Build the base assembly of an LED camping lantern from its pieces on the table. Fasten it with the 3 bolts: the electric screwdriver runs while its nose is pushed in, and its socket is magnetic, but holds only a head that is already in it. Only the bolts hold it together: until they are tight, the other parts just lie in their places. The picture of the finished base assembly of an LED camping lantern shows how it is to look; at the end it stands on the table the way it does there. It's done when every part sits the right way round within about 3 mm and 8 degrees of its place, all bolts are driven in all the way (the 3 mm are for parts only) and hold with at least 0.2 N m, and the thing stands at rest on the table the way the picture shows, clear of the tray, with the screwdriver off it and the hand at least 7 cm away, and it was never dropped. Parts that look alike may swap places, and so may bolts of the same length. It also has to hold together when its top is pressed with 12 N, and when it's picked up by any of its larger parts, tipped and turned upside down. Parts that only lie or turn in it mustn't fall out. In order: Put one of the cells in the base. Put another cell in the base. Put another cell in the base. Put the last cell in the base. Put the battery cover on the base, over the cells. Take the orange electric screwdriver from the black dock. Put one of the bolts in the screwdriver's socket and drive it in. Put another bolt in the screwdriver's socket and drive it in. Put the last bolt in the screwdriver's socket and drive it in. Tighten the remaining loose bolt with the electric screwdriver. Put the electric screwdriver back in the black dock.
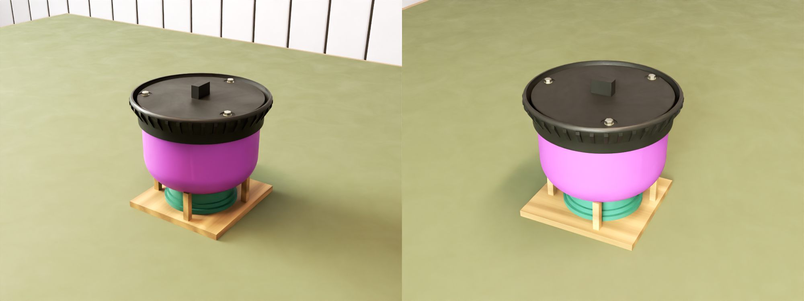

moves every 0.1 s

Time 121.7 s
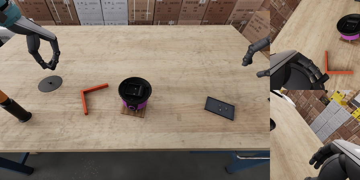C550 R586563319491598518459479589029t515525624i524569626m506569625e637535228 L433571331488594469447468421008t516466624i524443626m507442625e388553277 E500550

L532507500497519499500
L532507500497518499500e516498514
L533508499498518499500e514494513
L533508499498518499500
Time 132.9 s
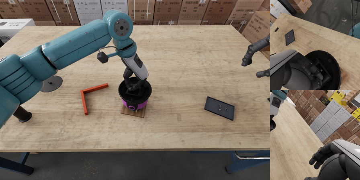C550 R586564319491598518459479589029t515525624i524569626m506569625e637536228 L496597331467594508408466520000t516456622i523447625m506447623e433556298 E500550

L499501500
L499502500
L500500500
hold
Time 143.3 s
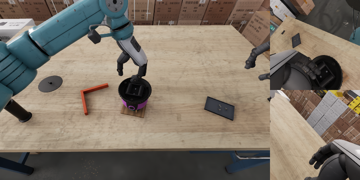C550 R592567319490599514471484594029t515525624i524569626m506569625e637534226 L494582331469595506407469517030t515476624i524431625m507431625e430549299 E500550

R523515501493517503500 L478489498497486490500
R523515501493517503500 L477491498497485490500
R523515501494517503500 L476493498497485490500
R524515502494518502500 L475493498497484490500
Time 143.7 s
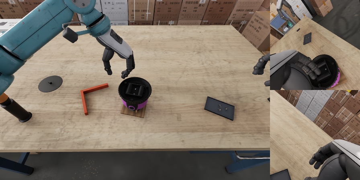C550 R602574319488599507496493600029t515525624i524569626m506569625e637532225 L485578329483599496401483497030t515476624i524431625m507431625e416553295 E500550

R523514502494518502500 L474494498498484491500
R523514501494518502500 L475494497498484491500e466505482
R523515501495518502500 L475495497498484492500
R522515501495518501500 L474495497499483492500
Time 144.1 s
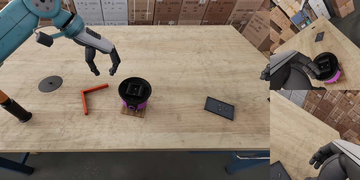C550 R611580320485599502523501597029t515525624i524569626m506569625e637533226 L475576328498600491404495474030t515476624i524431625m507431625e402556287 E500550

R522515501495518501500 L473495496499483493500
R522515501495518501500 L472495496499483493500
R522514500496518500500 L471494496500483494500
R521515500496518500500 L471494496501482494500
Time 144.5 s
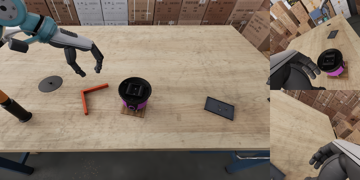C550 R619586320484599499544508589029t515525624i524569626m506569625e637536228 L465574327509599491412504453030t515476624i524431625m507431625e389558277 E500550

R522515501496518499500 L469494495501482495500
R521515501496518499500 L468495495502483496500
R522514501497519499500 L466494494503483497500
R522514500497519499500 L465493493503482498500
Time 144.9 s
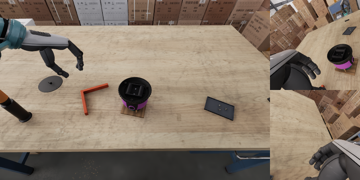C550 R629592320484599498566513574029t515525624i524569626m506569625e637541231 L452571325517599498427511433030t515476624i524431625m507431625e378556263 E500550

R522514500497518498500 L462493493503482499500
R522514500498518497500 L459492493504483500500
R521515500498518497500 L457491493506484502500
R521515500498518496500 L457491492506486503500
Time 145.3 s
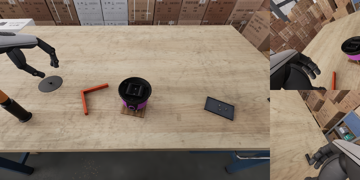C550 R638598320486599499584513553029t515525624i524569626m506569625e636548235 L436568322518598508447517417030t515476624i524431625m507431625e369548245 E500550

R520515501498518496500 L461493493505490504500
R520516501499518495500 L467494495503494504500
R519517501499518495500 L475495496502496504500
R519518501499518494500 L482496498502498503500
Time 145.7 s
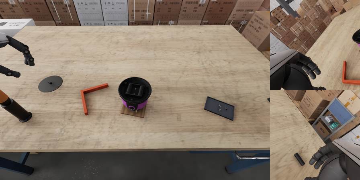C550 R647604320491600500595509529029t515525624i524569626m506569625e634555241 L420565320511598517457520412030t515476624i524431625m507431625e366539231 E500550

R517519501499518494500 L490498499501499502500
R515521501499517494500
R510520500500511495500
R505517499 L500500500
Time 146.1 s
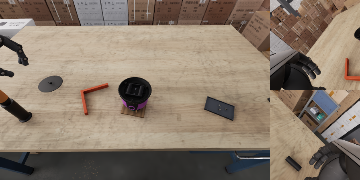C550 R654614321499600500600501503029t515525624i524569626m506569625e630563246 L416564320508598518458520411030t515476624i524431625m507431625e366537229 E500550

R501511499
hold
hold
hold
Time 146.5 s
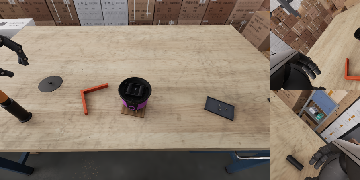C550 R654616320500600500600500503029t515525624i524569626m506569625e630564246 L416564320508598518458520411030t515476624i524431625m507431625e366537229 E500550

hold
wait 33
R501501504
R503503513
R504505520500499500500
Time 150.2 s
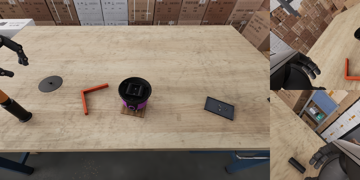C550 R655617324500600500600500503029t515525624i524569626m506569625e629565249 L416564320508598518458520411030t515476624i524431625m507431625e366537229 E500550

R504507523
R503509519500499500500
R501511511
R500509504
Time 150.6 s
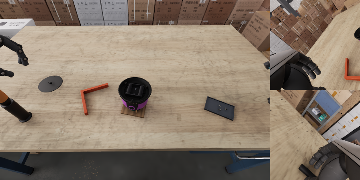C550 R656621330499600500600501504029t515525624i524569626m506569625e624568256 L416564320508598518458520411030t515476624i524431625m507431625e366537229 E500550

R500505501
hold
hold
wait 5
R500502500
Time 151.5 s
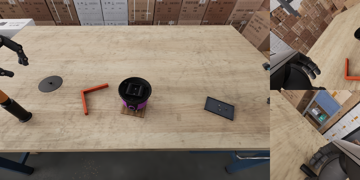C550 R656622330500600500600500504029t515525624i524569626m506569625e624569256 L416564320508598518458520411030t515476624i524431625m507431625e366537229 E500550

R500505501
R500506501
R500506500
R500500500
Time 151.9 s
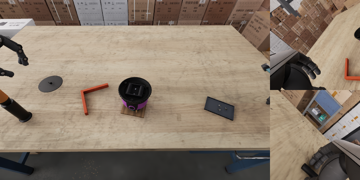C550 R656623331500600500600500504029t515525624i524568626m506569625e623570257 L416564320508598518458520411030t515476624i524431625m507431625e366537229 E500550

Ri500501500
hold
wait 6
Rt500503500i500496500m500497500
Rt500504500i500495500m500495500
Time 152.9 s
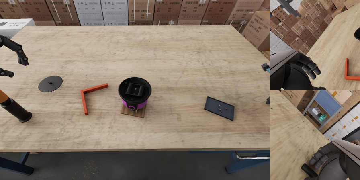C550 R656623331500600500600500504028t515525624i524568626m506569625e623570257 L416564320508598518458520411030t515476624i524431625m507431625e366537229 E500550

Rt500504500i500494500m500495500
Rt500504500i500494500m500495500
Rt500504500i500494500m500495500
Ri500494500m500495500
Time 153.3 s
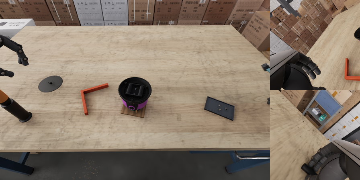C550 R656623331500600500600500504018t515530624i524562626m506563625e623570257 L416564320508598518458520411030t515476624i524431625m507431625e366537229 E500550

Rt500503500i500494500m500495500
Rt500504500i500494500m500495500
Rt500499500i499499499m500495500
Rt501503499i499497499m500499499
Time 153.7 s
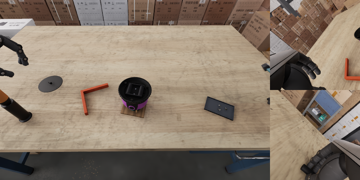C550 R656623331500600500600500504011t515531625i524556626m506557626e623570257 L416564320508598518458520411030t515476624i524431625m507431625e366537229 E500550

Rt501509497i499495498m500498498
Rt502515496i499493498m500496497
hold
Ri498493497m499494497
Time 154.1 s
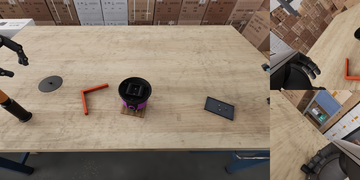C550 R656623331500600500600500504009t515533624i524556626m507557625e623570257 L416564320508598518458520411030t515476624i524431625m507431625e366537229 E500550

Rt501513496
hold
Rm500495498
hold
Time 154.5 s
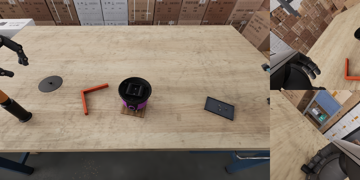C550 R656623331500600500600500504009t515533624i524556625m506557625e623570257 L416564320508598518458520411030t515476624i524431625m507431625e366537229 E500550

hold
hold
hold
Ri499493498
hold
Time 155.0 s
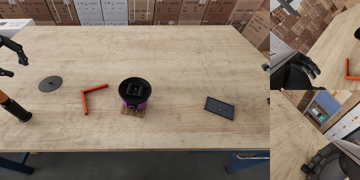C550 R656623331500600500600500504009t515533624i524556626m507557625e623570257 L416564320508598518458520411030t515476624i524431625m507431625e366537229 E500550

hold
hold
Rt502513496
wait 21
Rt503513496
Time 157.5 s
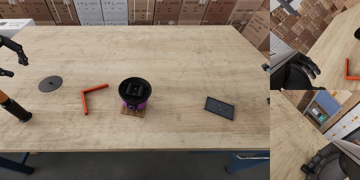C550 R656623331500600500600500504009t515533624i525556626m507557625e623570257 L416564320508598518458520411030t515476624i524431625m507431625e366537229 E500550

hold
hold
Rt502513496
hold
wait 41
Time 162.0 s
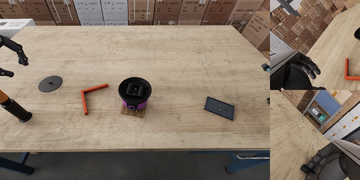C550 R656623331500600500600500504009t515533624i525556626m507557625e623570257 L416564320508598518458520411030t515476624i524431625m507431625e366537229 E500550

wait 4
R500499500
R498491500
R496482500500499501500
R487477499498495503500
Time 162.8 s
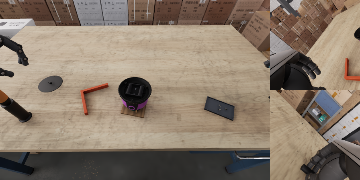C550 R655618330499600500600501505009t515533624i525556626m507557625e624568256 L416564320508598518458520411030t515476624i524431625m507431625e366537229 E500550

R477477500496489506500
R470481501495486508500
R467486501494484509500
R465490501494483509500
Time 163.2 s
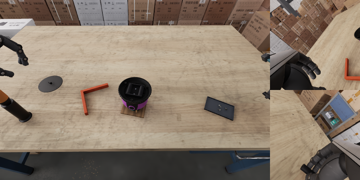C550 R644612330490599492597511523009t515533624i525556626m507557625e626566255 L416564320508598518458520411030t515476624i524431625m507431625e366537229 E500550

R465492501495483509500
R465493501496483508500
R465493500496483508500t501513496
R464494500496483508500
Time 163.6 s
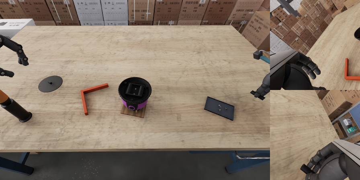C550 R627608330481596481584526547009t515533624i525556626m507557625e626565256 L416564320508598518458520411030t515476624i524431625m507431625e366537229 E500550

R464494501496483508500
R465494501496483507500e497499507
R465493501497482507500t502513496
R465494501497482506500
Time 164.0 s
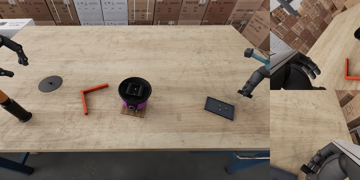C550 R612605330478593471566536565009t515533624i525556626m507557625e624565258 L416564320508598518458520411030t515476624i524431625m507431625e366537229 E500550

R465494501498482506500
R465495500498482506500
R466495500498482506500
R465494500498482506500
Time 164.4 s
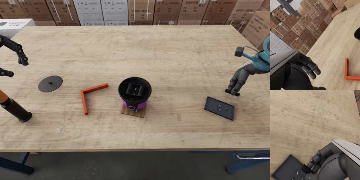C550 R599603330479591464547542578009t515533624i525556626m507557625e621567262 L416564320508598518458520411030t515476624i524431625m507431625e366537229 E500550

R465494500499482506500
R465494500499482505500
R465494501500481505500
R465494501500481505500
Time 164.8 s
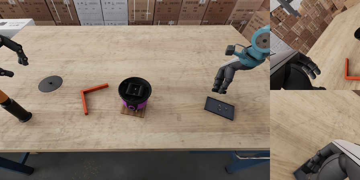C550 R584600330483589458521545587009t515533624i525556626m507557625e617569267 L416564320508598518458520411030t515476624i524431625m507431625e366537229 E500550

R465495501500482505500
R465494500500482505500
R466494500501481504500
R466495500501481504500
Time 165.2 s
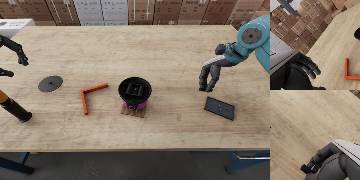C550 R570598330490588454494545589009t515533624i525556626m507557625e611570273 L416564320508598518458520411030t515476624i524431625m507431625e366537229 E500550

R466495500501482504500
R466494500501482504500
R466494499501481504500
R466494499502481504500
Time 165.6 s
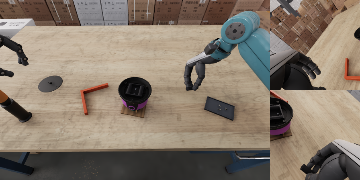C550 R555595330498589454468543584009t515533624i525556626m507557625e604571279 L416564320508598518458520411030t515476624i524431625m507431625e366537229 E500550

R466494499502482504500
R466493499502482504500
R467494499502482504500
R467494499503482504500
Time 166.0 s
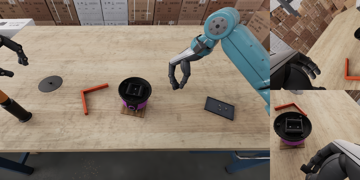C550 R540593330506590458441537572009t515533624i525556626m507557625e596571284 L416564320508598518458520411030t515476624i524431625m507431625e366537229 E500550

R467494499503482504500
R466494499503481504500e480494512
R466494499503481504500
R467494499503482504500
